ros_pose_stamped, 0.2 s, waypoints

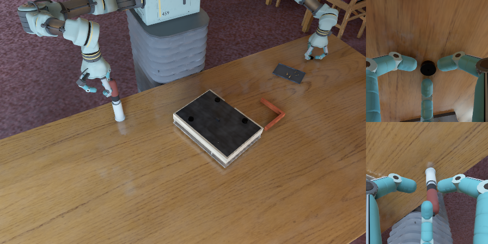R 402 -436 260, 0 0 -100, -96 -27 0, 34, tips 0 -25 132, 21 12 132, -21 12 132. L 384 697 6, 0 0 -100, 76 64 0, 34, tips 0 25 132, 22 -12 133, -21 -12 133. Base. Camera 1206 -525 1002, -56 30 -77, 45 89 1
right_pose: {position: {x: 0.4016, y: -0.4362, z: 0.2601}, orientation: {x: 0.796, y: -0.605, z: 0.002, w: 0.000}}
right_gripper: {position: 0.0336}
right_thumb: {thumb_x: 0.0000, thumb_y: -0.0250, thumb_z: 0.1324}
right_index: {index_x: 0.0213, index_y: 0.0125, index_z: 0.1323}
right_middle: {middle_x: -0.0213, middle_y: 0.0124, middle_z: 0.1320}
left_pose: {position: {x: 0.3842, y: 0.6972, z: 0.0063}, orientation: {x: 0.422, y: 0.907, z: -0.002, w: 0.001}}
left_gripper: {position: 0.0337}
left_thumb: {thumb_x: 0.0000, thumb_y: 0.0249, thumb_z: 0.1324}
left_index: {index_x: 0.0216, index_y: -0.0122, index_z: 0.1326}
left_middle: {middle_x: -0.0215, middle_y: -0.0125, middle_z: 0.1328}
base: {forward: 0.0000, left: 0.0000, turn_left: 0.000}

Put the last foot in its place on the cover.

right_pose: {position: {x: 0.4016, y: -0.4369, z: 0.2599}, orientation: {x: 0.797, y: -0.604, z: 0.003, w: 0.001}}
right_gripper: {position: 0.0335}
right_thumb: {thumb_x: 0.0000, thumb_y: -0.0246, thumb_z: 0.1324}
right_index: {index_x: 0.0207, index_y: 0.0116, index_z: 0.1322}
right_middle: {middle_x: -0.0214, middle_y: 0.0125, middle_z: 0.1320}
left_pose: {position: {x: 0.3842, y: 0.6972, z: -0.0017}, orientation: {x: 0.417, y: 0.909, z: -0.001, w: -0.002}}
left_gripper: {position: 0.0332}
left_thumb: {thumb_x: 0.0000, thumb_y: 0.0252, thumb_z: 0.1324}
left_index: {index_x: 0.0217, index_y: -0.0123, index_z: 0.1326}
left_middle: {middle_x: -0.0215, middle_y: -0.0121, middle_z: 0.1319}
base: {forward: -0.0004, left: -0.0006, turn_left: -0.001}
